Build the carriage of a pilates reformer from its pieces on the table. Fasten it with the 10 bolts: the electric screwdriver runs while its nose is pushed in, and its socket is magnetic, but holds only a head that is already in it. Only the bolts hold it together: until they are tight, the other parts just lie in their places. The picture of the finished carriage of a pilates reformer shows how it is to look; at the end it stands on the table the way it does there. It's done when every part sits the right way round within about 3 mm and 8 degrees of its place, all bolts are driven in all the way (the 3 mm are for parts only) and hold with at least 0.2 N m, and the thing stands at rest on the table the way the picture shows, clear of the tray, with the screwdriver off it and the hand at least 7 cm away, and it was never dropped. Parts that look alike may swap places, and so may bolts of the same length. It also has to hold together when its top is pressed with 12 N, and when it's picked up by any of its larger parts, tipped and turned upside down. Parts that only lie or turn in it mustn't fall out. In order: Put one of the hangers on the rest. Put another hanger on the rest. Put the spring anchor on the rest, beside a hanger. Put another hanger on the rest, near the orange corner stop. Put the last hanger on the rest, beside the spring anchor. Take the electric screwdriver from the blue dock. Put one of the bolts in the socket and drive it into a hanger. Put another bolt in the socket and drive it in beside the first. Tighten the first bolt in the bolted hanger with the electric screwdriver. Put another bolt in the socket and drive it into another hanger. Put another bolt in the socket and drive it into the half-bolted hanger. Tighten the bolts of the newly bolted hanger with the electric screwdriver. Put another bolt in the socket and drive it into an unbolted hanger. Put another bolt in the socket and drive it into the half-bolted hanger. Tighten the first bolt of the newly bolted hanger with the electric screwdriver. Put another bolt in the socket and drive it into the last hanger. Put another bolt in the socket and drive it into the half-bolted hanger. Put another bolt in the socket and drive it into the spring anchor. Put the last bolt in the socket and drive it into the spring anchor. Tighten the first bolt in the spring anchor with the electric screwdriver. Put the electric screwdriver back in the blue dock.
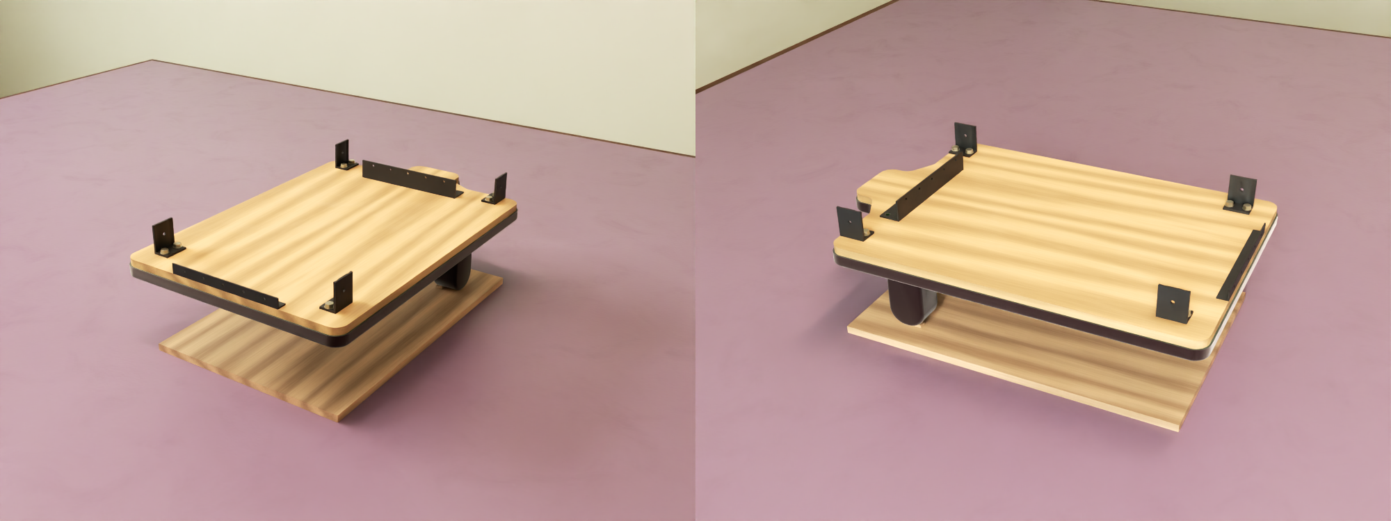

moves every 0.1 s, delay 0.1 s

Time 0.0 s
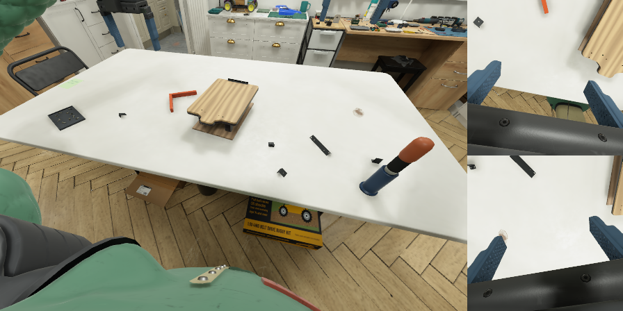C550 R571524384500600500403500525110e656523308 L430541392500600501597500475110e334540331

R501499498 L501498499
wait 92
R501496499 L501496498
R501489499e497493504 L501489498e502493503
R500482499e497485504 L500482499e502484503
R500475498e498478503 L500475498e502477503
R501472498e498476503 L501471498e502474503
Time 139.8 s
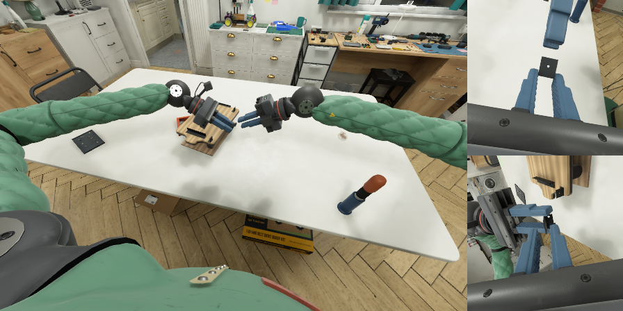C550 R505592369416550521549586487015e663572300 L498599370584551479475500403020e336573331

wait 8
R500499499
R497500499
R494503500499500499500
R490505501
R489505502
R491504501
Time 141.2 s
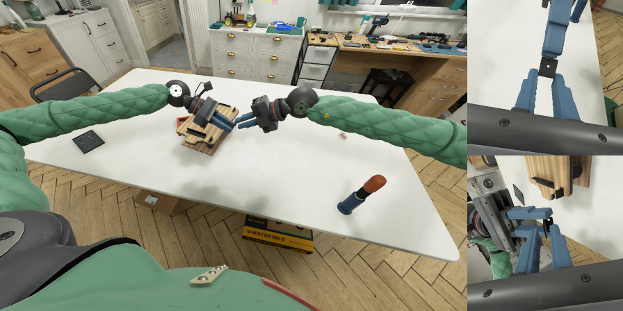C550 R502594369417551520550586487015e661572303 L498599370584551479475500403020e336573331

R494503500 L501498498
hold
hold
R501498499500500500485
hold
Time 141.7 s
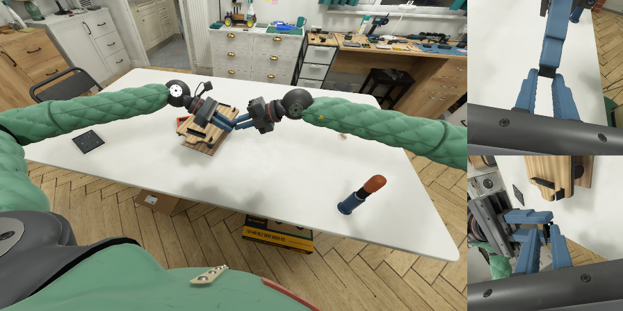C550 R499595370417551520550586487015e659574305 L498599370584551479475500403020e336572331

R500499499
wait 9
L501498499500500500516
hold
hold
hold
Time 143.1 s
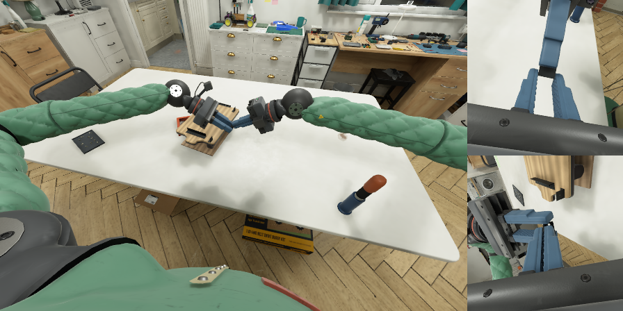C550 R499595370417551520550586486001e659574305 L498599370584551479475501403030e336572331

R501498498 L499498499
R503497498500500499500 L496496500
R502496499500501498500e498493504 L490493501
R496497502498501495500 L481491502499499501500
R486500505496501492500 L472491504499498503497e488488486
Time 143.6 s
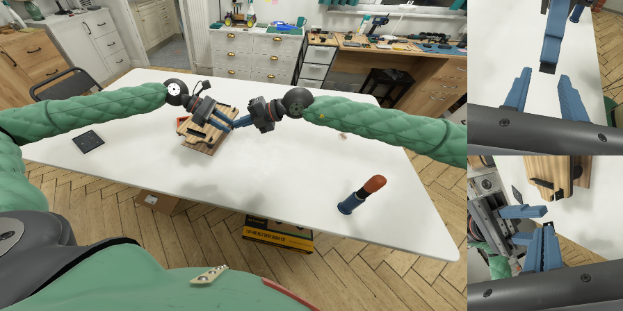C550 R500595370417553520551585486001e659572305 L496598371584551479475501403036e335571330

R475504510495501488500 L463495506498497505507
R466508514494502484500 L455499508496497507507
R459511517493502482500 L450504510495495510500
R457511518493503481500 L448506511494494512500
R457511518494503481500e431470547 L446508509494494512500
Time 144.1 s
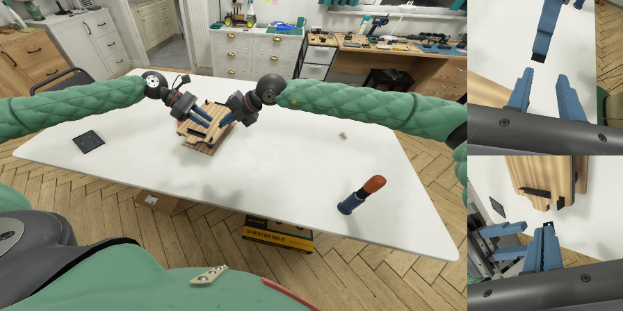C550 R486599377433572516568569477001e641561325 L475597375579558481481493402030e325564317

R458511517494503481500 L446508508495494512500e486484477
R458510516494503481500 L446508508495493512500
R458508516494503481500 L445507508495492512500
R459510515494504481500 L445509508495492512500
R462507515495504482500 L446508509496493512500
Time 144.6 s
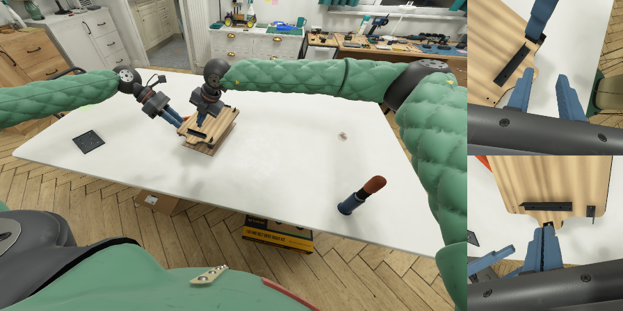C550 R465605386459591509585541467001e604546345 L449602380569571483495481402030e317555302

R465506514496503484500 L447507509496492512500
R469504513497502485500 L446507508497491512500
R474505510497502487500 L448506507497492512500
R478506508498502490500 L447506507497492512500
R485510505499502493500 L446507507497491511500
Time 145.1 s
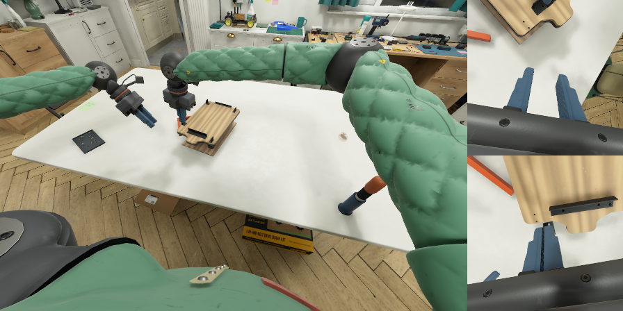C550 R445610394491600500591508459001e569538352 L417607385553584487517475405030e314549291

R490513502500501495500 L447507507498491511500
R495515501 L446506508498490512500
R499513500500500499500 L448506508498490511500
R501510500 L447506509499490511500
R500506499 L447506509499491511500
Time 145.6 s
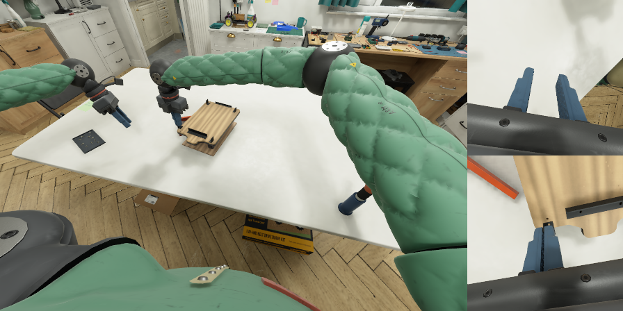C550 R440617396500600498591500458001e558541353 L388612390537592491538476411030e312545282

L448505507499491511500e499503498
L449505506500490511500
L452505506501491510500
L453504507501491509500
L457504507500492508500
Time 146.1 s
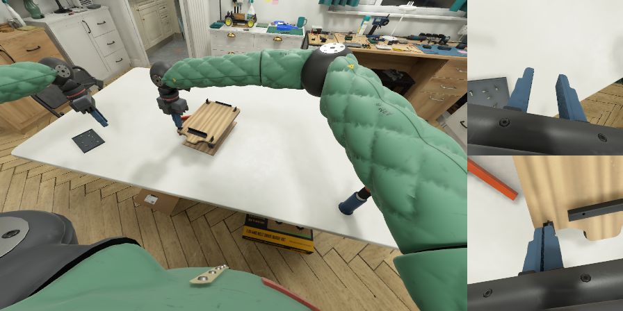C550 R440618396500600498591500458001e558541353 L360615395521598495557484420030e310542278

L459504506500492508500
L464503506501493508500
L466502506502494507500
L470502505501494506500
L472503504501494506500
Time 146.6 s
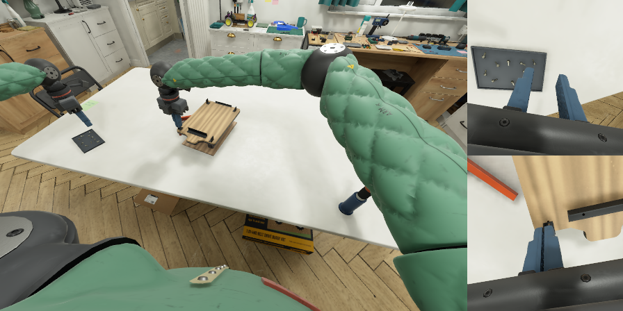C550 R440618396500600498591500458001e558541353 L340617399509600498569493428030e310541277

L475503503501495505500
L479501502501496504500
L485500502501497503500
L492499501
hold
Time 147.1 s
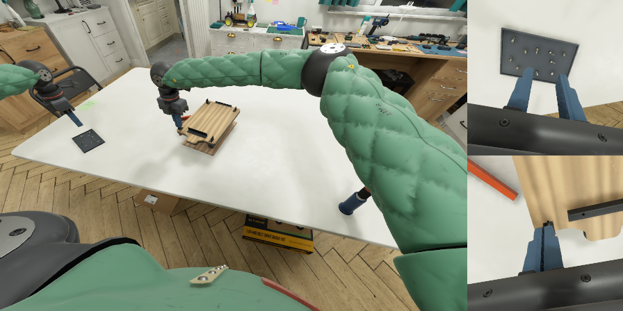C550 R440618396500600498591500458001e558541353 L327619401501600500575499434030e310541277

L500498499500500501500
hold
hold
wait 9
R501500499501500500500
R501502499
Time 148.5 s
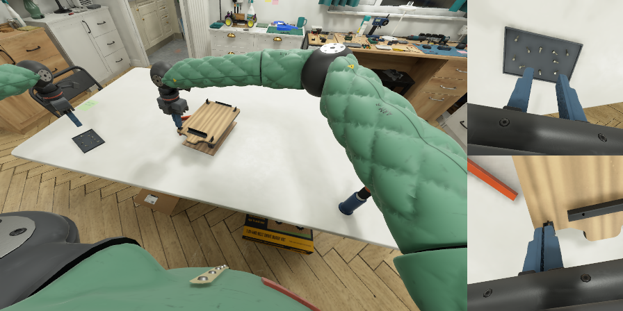C550 R440618396500600498591500458001e558541353 L325620402499600500576501435030e310541277

R501503498501501500500
R501503498501501500500
R501502498
R501501499
hold
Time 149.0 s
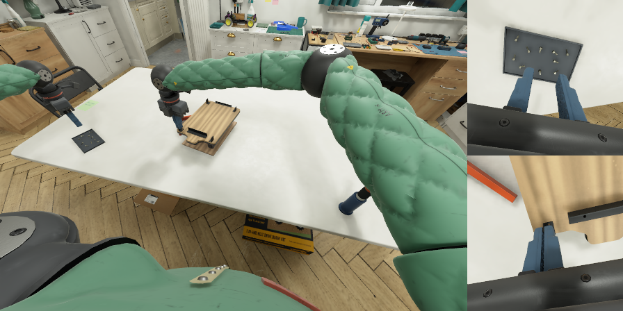C550 R440621396500600500590500457001e558542353 L325620402499600500576501435030e310541277

hold
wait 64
R501499498501500500514
R501499498501500500512
hold
R501499499
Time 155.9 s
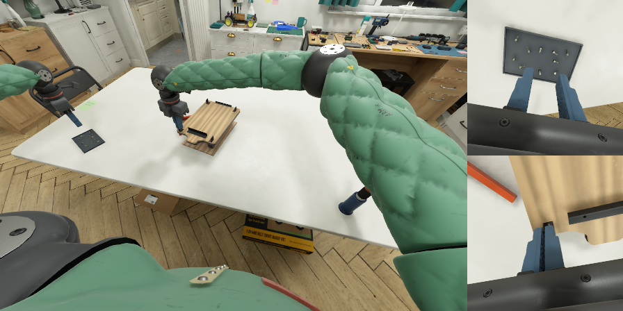C550 R440621396500600501590500457013e558542353 L325620402499600500576501435030e310541277

R501497499 L500499499500500500490
R501494499 L497502501
R502489498 L493507503500502500484
R504484497500499500506 L488514505501503500500
R508480495500498500515 L485520507501504500500
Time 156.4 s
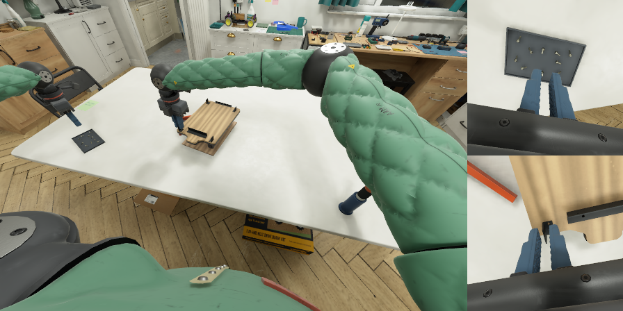C550 R441619396500600501590500457013e558541353 L323622403499600500575500434011e311542278

R516477490500495500500 L483524509500505500500
R527479485500493500519 L483525510500505500500
R537483481499491500500 L484522507500504501500
R544487478499489500510 L488516505501503501503
R548490475500487500500 L492509503501502500500
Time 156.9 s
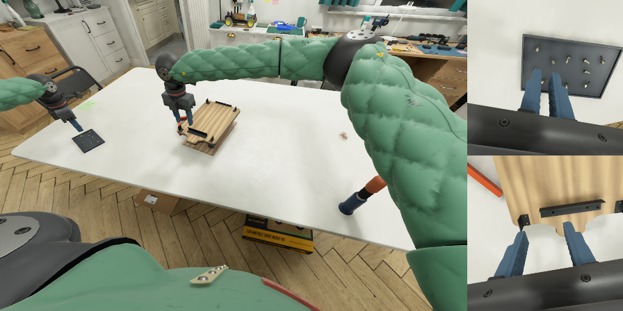C550 R451609390500600500594500466047e571534352 L315635407500600500569500428011e312546284

R548492474500487500500 L496504501500501500495
R547491474499487500500
R548490474499487499500e542495489 L500499499
R549492474499487499500
R549493474499487500504 L500498499
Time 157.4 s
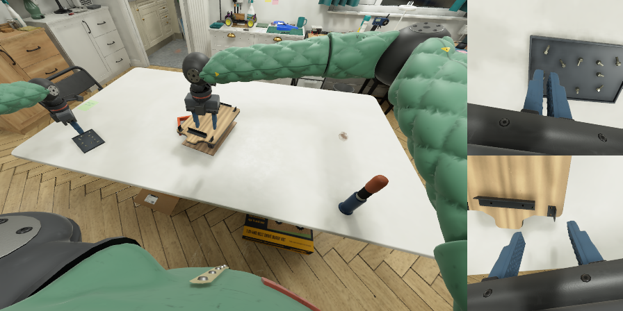C550 R476605378500600501599501489057e598530346 L312638409500600500568500427007e312548286

R550492474499487500500
R551491474500487499500
R549492474500487499500e542496479
R550492473499487500497
R550492474499487500500
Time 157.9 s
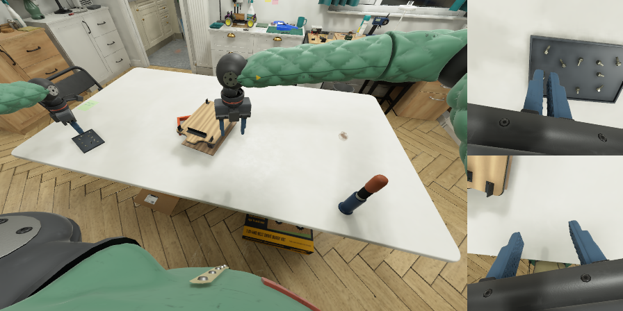C550 R501601364500600501599500513061e623527335 L311638409500600500568500427007e312548286

R549492475499487500507
R550492474500487499500e541498470
R550492474500487499500
R548492475499488500500
R549492475499488500500e540502461
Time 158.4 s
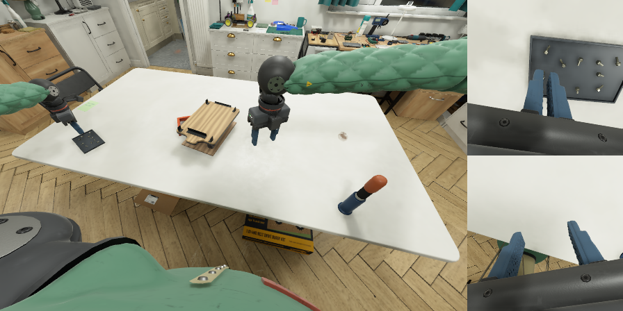C550 R524598352500600501594500534058e648526318 L311638409500600500568500427007e312548286

R550491475499487499500
R549490474500487499500
R549491475500488500500e536503453
R549492475500488500500
R546493476499488500500
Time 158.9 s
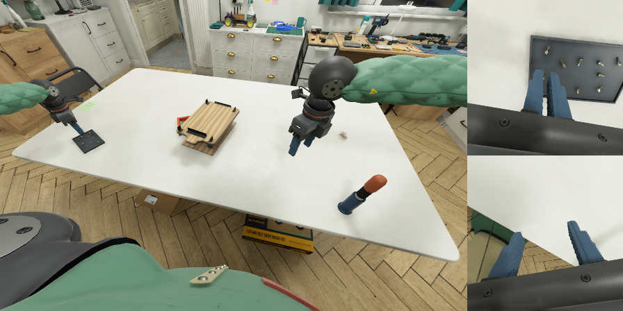C550 R553594338500600500582500557058e671528292 L311639409500600500568500427007e312548287

R543494477499488499500
R540492478500489499500e522504454
R538492479500490500500
R536494481499491500500
R534496483500492500500
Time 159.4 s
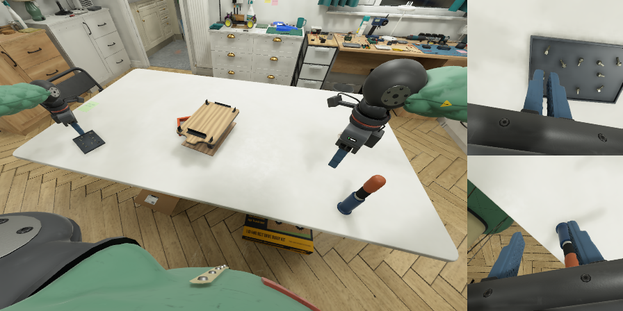C549 R575590326500600500568500574058e685531263 L311639409500600500568500427007e311549288

R533497484500492499500
R530498484500492499500e509505465
R528499486500493500500
R527500487500494500500
R525500488499494500500
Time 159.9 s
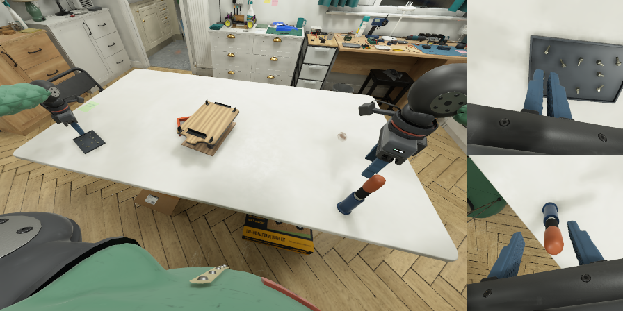C549 R591590318500600500556500583058e692536240 L311639410500600500568500427007e311549288

R519499490500495500500
R513499492500497500500
R508499494500498500500
hold
hold
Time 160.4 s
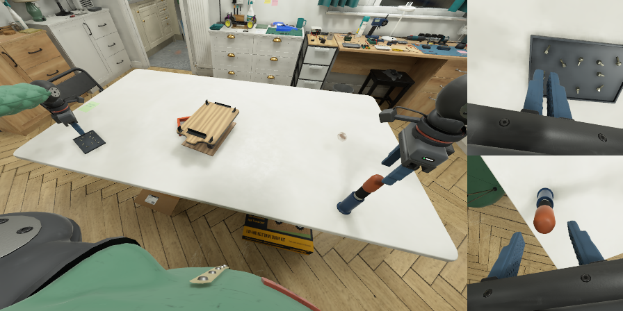C549 R600590314499600499549501587058e693539228 L310639410500600500568500427007e311549288

hold
hold
hold
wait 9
R500502499
R500506499
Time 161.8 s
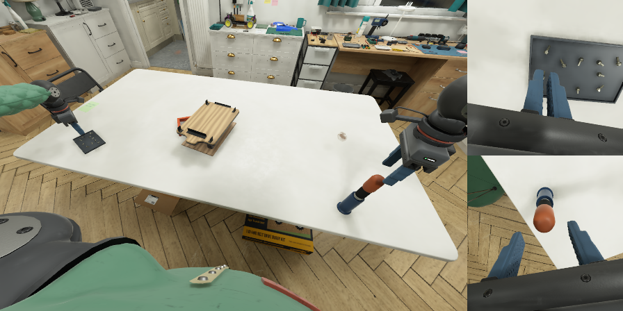C549 R600590314500600499549501587058e693539228 L310639410500600500568500427007e311549288

R500512499
R500518499
R500524498
R500527497e500505506
R501527498 Le501505503
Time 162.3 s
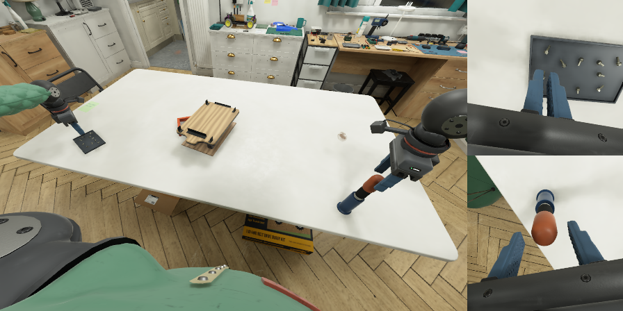C549 R600600313500600499549501587058e693542228 L311639410500600500568500427007e311549288

R501525499e499505507
R500521499 Le501509502
R500512499e499499507
R500512497 Le501507504
R500503500e499498507
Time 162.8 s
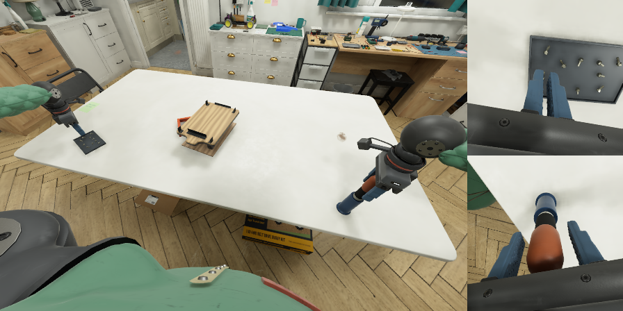C549 R600613313500600499549501587058e694547229 L311641410500600500568500427007e311551288

R500504499 Le501508503
Re499496506
Le501507503
Re499495506
Le501506504
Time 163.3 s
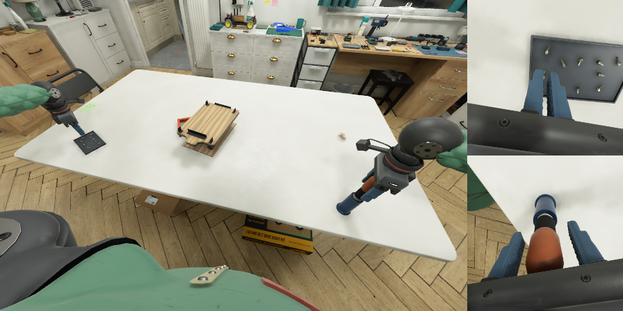C549 R599613313500600499549501587058e694546229 L310640410500600500568500427007e311549288

Re499496506
Le501508503
Re499496506
Le501507503
Re499495506
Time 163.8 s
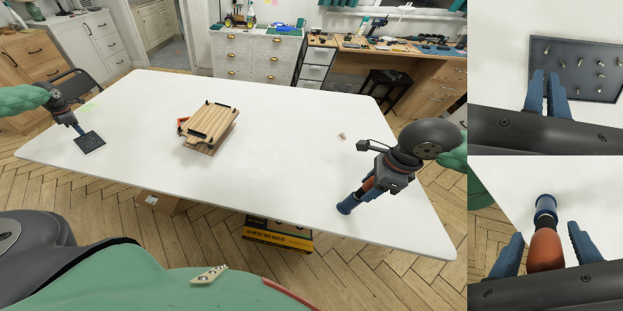C549 R599613313500600499549501587058e694547229 L311640410500600500568500427007e311550288

Le501507503
Re499496506
Le501507503
Re499496506
Le501507503
